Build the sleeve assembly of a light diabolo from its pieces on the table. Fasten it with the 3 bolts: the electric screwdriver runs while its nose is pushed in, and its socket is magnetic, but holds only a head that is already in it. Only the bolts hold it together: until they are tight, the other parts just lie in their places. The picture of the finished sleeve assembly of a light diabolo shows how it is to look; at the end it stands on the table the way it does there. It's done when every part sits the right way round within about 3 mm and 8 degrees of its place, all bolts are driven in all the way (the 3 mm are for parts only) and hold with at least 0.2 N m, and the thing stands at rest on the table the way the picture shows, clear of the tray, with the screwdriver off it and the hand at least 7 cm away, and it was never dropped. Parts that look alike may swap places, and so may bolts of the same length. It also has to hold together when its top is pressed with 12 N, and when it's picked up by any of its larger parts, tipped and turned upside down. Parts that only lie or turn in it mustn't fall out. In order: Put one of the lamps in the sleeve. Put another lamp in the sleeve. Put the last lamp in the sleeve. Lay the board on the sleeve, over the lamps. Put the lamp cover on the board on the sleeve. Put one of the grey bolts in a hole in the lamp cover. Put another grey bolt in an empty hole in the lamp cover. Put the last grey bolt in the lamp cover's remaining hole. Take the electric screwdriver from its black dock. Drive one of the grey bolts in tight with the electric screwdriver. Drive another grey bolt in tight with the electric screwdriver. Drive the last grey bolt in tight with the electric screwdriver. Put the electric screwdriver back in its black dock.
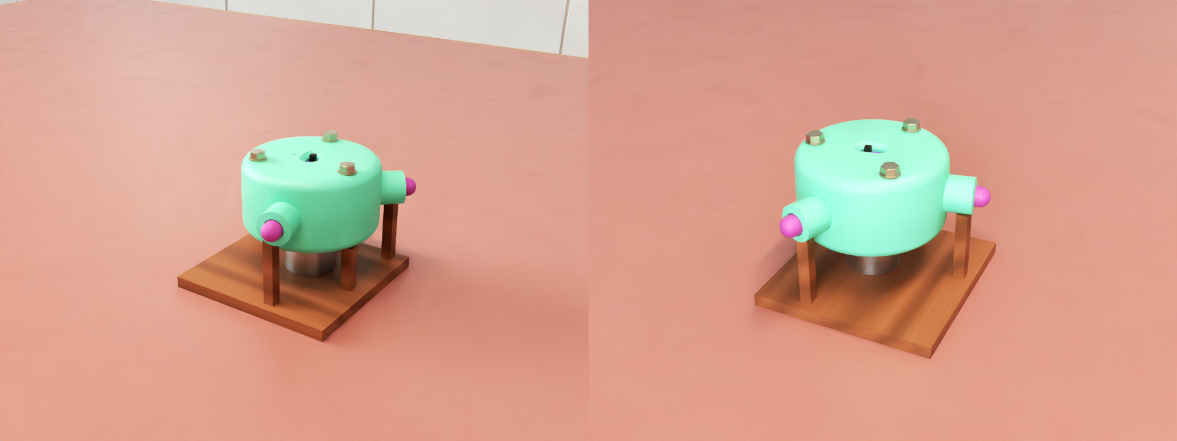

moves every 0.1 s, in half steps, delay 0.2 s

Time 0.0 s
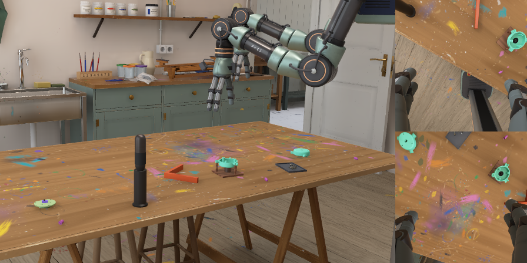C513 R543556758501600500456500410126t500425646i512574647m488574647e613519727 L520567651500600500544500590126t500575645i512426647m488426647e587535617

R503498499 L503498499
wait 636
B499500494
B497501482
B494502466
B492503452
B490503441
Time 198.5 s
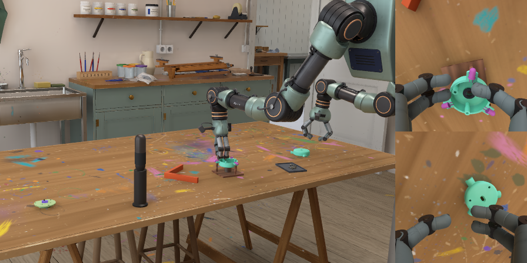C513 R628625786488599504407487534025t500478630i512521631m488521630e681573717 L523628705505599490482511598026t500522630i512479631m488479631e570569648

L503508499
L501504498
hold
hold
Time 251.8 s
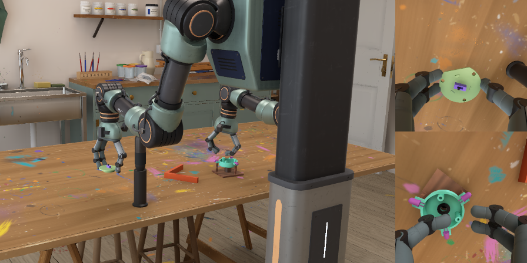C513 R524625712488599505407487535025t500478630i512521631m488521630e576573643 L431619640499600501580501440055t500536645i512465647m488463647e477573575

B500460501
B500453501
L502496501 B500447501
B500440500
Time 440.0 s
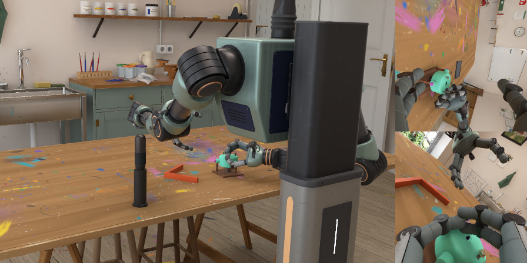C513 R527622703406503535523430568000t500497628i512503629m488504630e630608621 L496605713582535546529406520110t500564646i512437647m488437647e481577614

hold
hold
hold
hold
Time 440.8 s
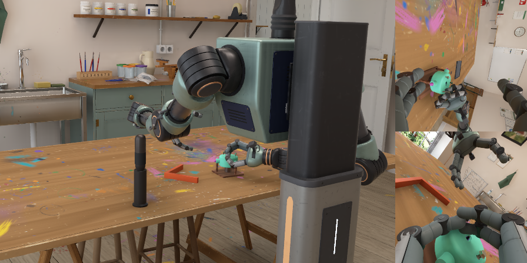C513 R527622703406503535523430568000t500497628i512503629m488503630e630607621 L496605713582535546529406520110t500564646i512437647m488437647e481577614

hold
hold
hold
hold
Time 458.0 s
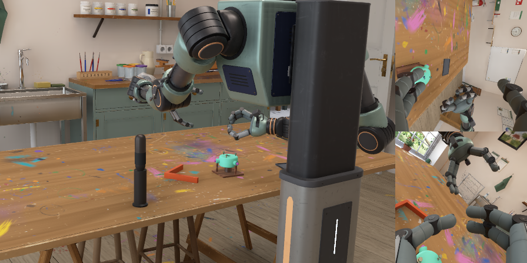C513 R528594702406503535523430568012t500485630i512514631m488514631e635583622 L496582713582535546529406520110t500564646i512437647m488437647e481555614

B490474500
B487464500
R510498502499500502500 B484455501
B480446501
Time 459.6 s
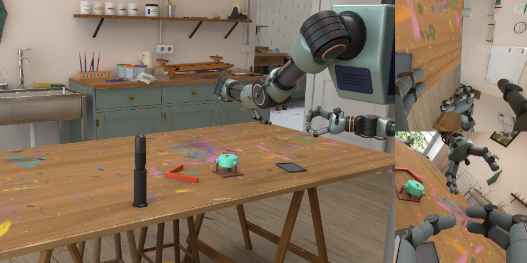C513 R606594723406503534523431568012t500485630i512514631m488514631e712583643 L573582734581535546529406520110t500564646i512437647m488437647e558555634

hold
hold
hold
hold
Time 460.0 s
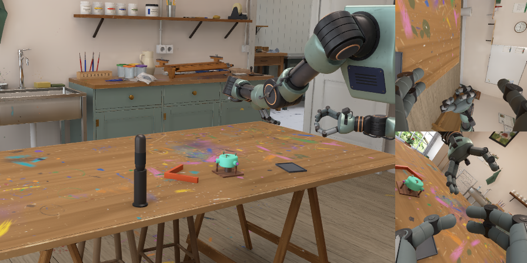C513 R612594725406503534523431568012t500485630i512514631m488514631e718583645 L580582736581535546529406520110t500564646i512437647m488437647e564555636

hold
R503498497
hold
hold
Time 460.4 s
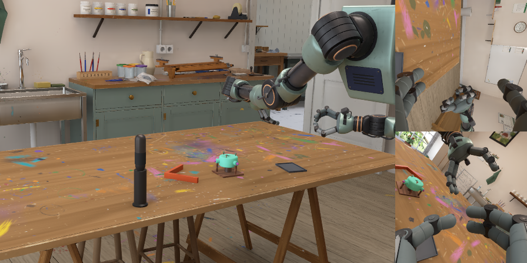C513 R612594725406503534523431568012t500485630i512514631m488514631e718583645 L579582736581535546529406520110t500564646i512437647m488437647e564555636

hold
hold
hold
hold
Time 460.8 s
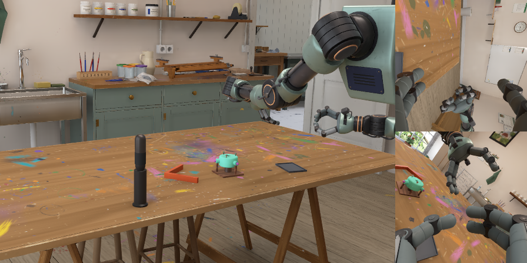C513 R612594725406503534523431568012t500485630i512514631m488514631e718583645 L579582736581535546529406520110t500564646i512437647m488437647e564555636

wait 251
B500502500
B501507500
B501511500
B501509500
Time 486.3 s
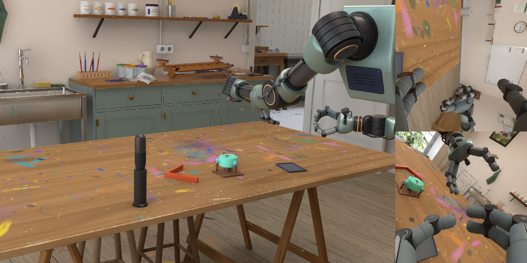C513 R611594725406503534523431568012t500485630i512514631m488514631e718583645 L579582736581535546529406520110t500564646i512437647m488437647e564555636

hold
hold
hold
hold
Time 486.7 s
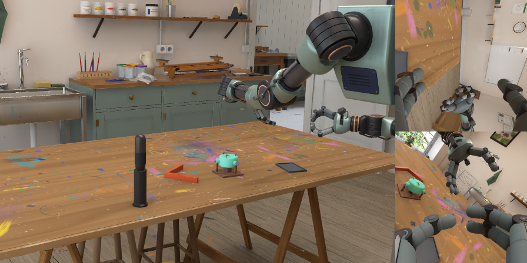C513 R608594723406503534523430568012t500485630i512514631m488514631e715583643 L575582733581535546529406520110t500564646i512437647m488437647e561555634

hold
hold
hold
hold
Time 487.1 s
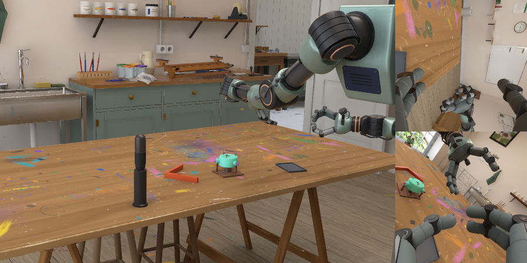C513 R609594723406503534523431568012t500485630i512514631m488514631e715583643 L577582734581535546529406520110t500564646i512437647m488437647e562555634

hold
hold
hold
hold
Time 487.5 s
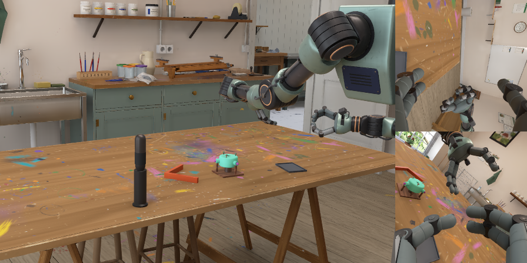C513 R609594723406503534523431568012t500485630i512514631m488514631e715583643 L577582734581535546529406520110t500564646i512437647m488437647e562555634

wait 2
Lt500496500i500502500m500501500
L493494489505502504500t500488500i500510500m500509500
L482490479511504510500t500488500i500511500m500510500
L463484463521508523500t500491500i500511500m500510500
L446478448531512533500t500495500i500511500m500510500
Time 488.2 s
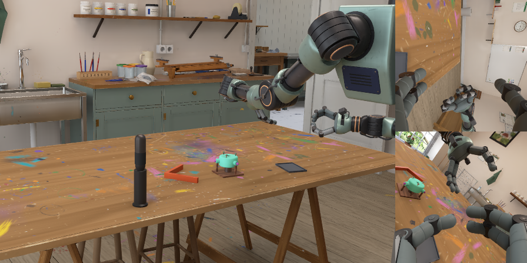C513 R609594723406503534523431568012t500485630i512514631m488514631e715583643 L576582733581536546531407517097t500557646i512443647m488442647e562555634

L435474434541516540500t500497500i500511500m500510500
L432476424545520546500t500495500i500512500m500510500
L426478417545524551500t500493500i500510500m500511500
L422478416543526552500t500492500i500505500m500509500
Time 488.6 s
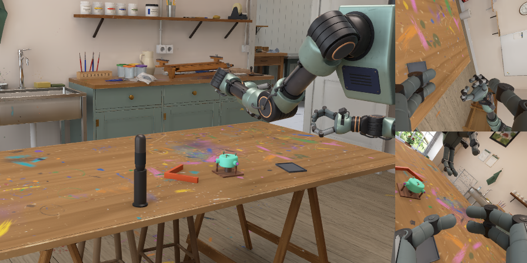C513 R609594723406503534523431568012t500485630i512514631m488514631e715583643 L564578722575544549554416492078t500550646i512456647m488454647e560563627

L420480417540528553500t500492500i500504500m500505500
L420482417538530552500t500492500m500503500
L420484417536534554500t500498499i500504499m500504499
L421488420533536555500t500495499i500506499m500506499
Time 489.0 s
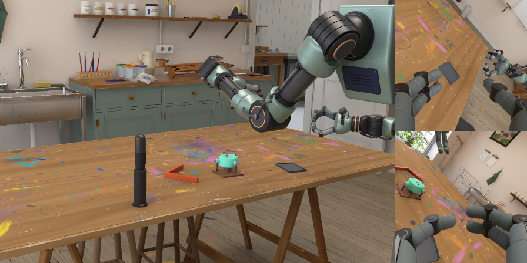C513 R609594723406503534523431568012t500485630i512514631m488514631e715583643 L547574706565555551576449458060t500541646i512464647m488464647e553570616

L423488421531538554500t500493499i500507499m500507499
L423490419528540553500t500498500i500498500m500498500
L423490419525544554500
L425494421523546553500
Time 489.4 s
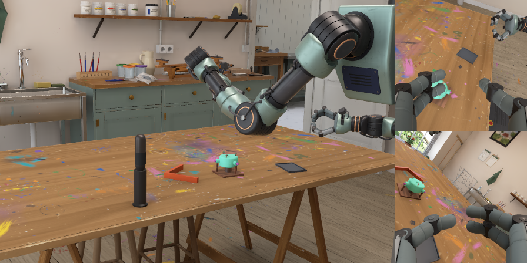C513 R609594723406503534523431568012t500485630i512514631m488514631e715583643 L530572689555567551572493431047t500534645i512470646m488470646e542571605

L426496424519548552500
L423498421517550553500
L425498421516550550500
L425500419512554549500
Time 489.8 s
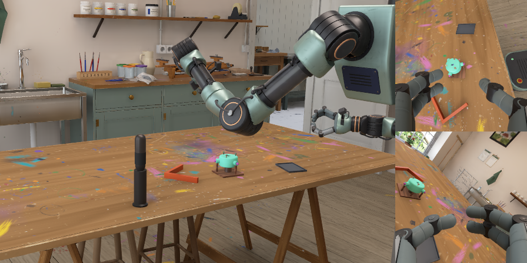C513 R609594723406503534523431568012t500485630i512514631m488514631e715583643 L513571673543578546542528414053t500536645i512465646m488465646e531567593

L426500417508556548500
L427500420506556547500
L423502419502560546500
L425504421499560544500
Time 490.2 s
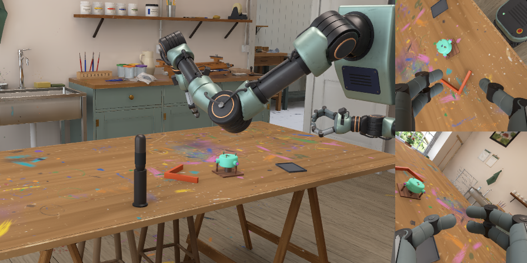C513 R609594723406503534523431568012t500485630i512514631m488514631e715583643 L497572656530587539494542410054t500536645i512465646m488465646e522562581

L424506423497564544500
L427510426494564540500
L428512423491564537500
L428514418488564534500
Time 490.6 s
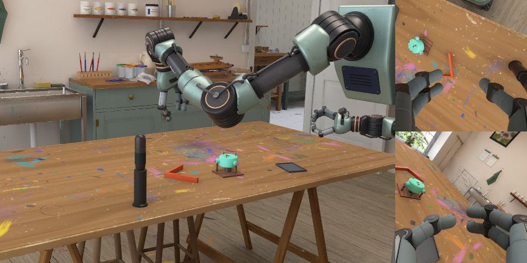C513 R609594723406503534523431568012t500485630i512514631m488514631e715583643 L480574640517595528444533424054t500536645i512465646m488465646e517556571

L431518421486562531500
L440524431486558527500
L453528449488546521500
L466530464492532516500
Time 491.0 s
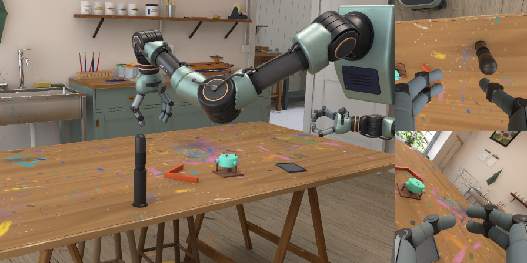C513 R609594723406503534523431568012t500485630i512514631m488514631e715583643 L465578624504599516412511455054t500536645i512465646m488465646e515551564

L482526479495518509500
L493518489
hold
hold
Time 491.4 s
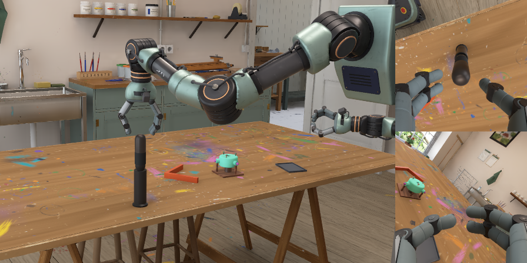C513 R608594723406503534523431568012t500485630i512514631m488514631e715583643 L458584617498599510403500474054t500536645i512465646m488465646e515551560

hold
hold
L503498499
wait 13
L503504499
L500512500502500501500
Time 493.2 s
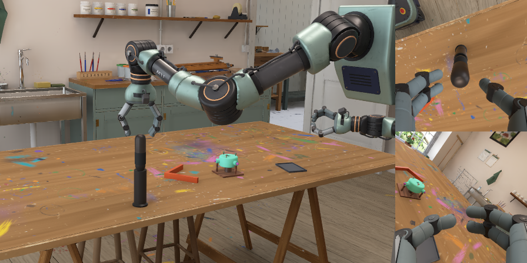C513 R609594723406503534523431568012t500485630i512514631m488514631e715583643 L458585617498599510404500474054t500536645i512465646m488465646e515551560

L499528502
L499544502501500503500
L501556503501500503500
L499562502
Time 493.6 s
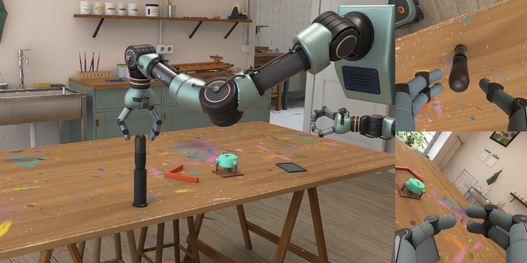C513 R609594723406503534523431568012t500485630i512514631m488514631e715583643 L457589617497599511404500474054t500536645i512465646m488465646e516552560

L499560502
L502554501
L504544499
L506532500
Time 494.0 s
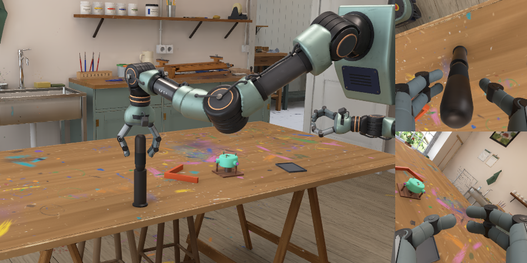C513 R609594723406503534523431568012t500485630i512514631m488514631e715583643 L457602618497599511404500474054t500536645i512465646m488465646e519557561

L504520499
L502512501
L502504501
hold
